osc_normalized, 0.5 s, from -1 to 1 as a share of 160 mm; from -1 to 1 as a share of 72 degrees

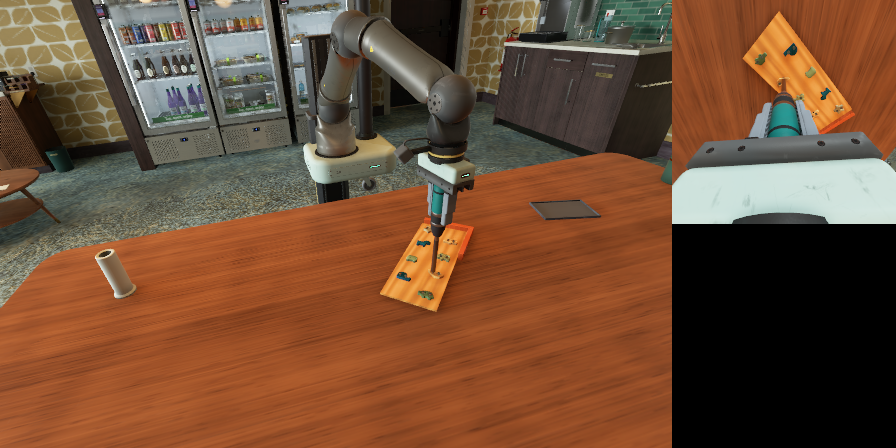R 690 70 168, -1 0 -100, -99 -16 0, 33. Base. Camera 1218 -241 522, -84 15 -53, 22 97 -8

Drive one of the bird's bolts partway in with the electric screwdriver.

[-0.004, -0.014, -0.017, 0.012, -0.003, -0.004, 0.59, 0.000, 0.000, 0.000]
